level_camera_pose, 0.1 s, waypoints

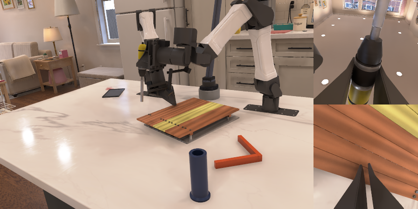R 38 354 1040, 13 90 -42, -21 -39 -90, 8. L -72 174 977, -78 -8 62, -61 -12 -78, 31. Camera 411, -3 32 95, 100 10 0
R509589510513590458479461410008 L482543494422492562439488422031

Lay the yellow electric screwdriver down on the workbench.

R509589510513590459479462410008 L483548494421498561439498421026
